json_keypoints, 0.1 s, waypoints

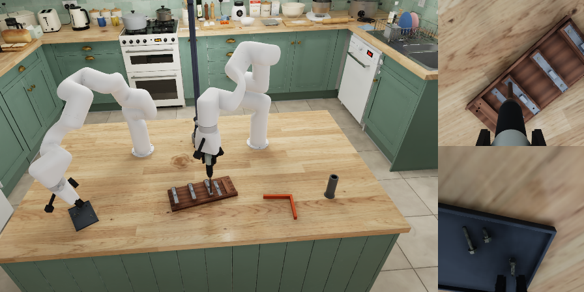R 473 -558 43, -21 20 -96, -70 -71 0, 8. L 466 43 237, 2 -2 -100, -48 -88 1, 34. Camera 1444 44 1028, -80 4 -60, 7 100 -3
{"right": {"points": [497.5, -581.9, 157.8, 482.5, -547.7, 42.9, 462.8, -567.6, 42.9]}, "left": {"points": [463.2, 45.8, 357.3, 452.8, 19.4, 237.6, 478.8, 66.9, 237.2]}}

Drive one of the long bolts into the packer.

{"right": {"points": [496.3, -582.6, 151.3, 481.9, -547.5, 36.5, 461.6, -568.2, 36.4]}, "left": {"points": [463.8, 49.2, 357.3, 461.4, 35.9, 237.6, 471.0, 53.6, 237.2]}}
